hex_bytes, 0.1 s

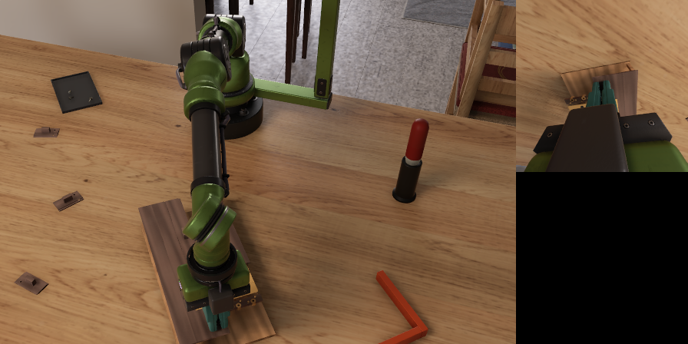R -60 791 525, 0 100 0, -94 0 -35, 7. Camera 856, 0 68 74, 100 -1 0

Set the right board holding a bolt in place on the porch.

800800800800800800C73
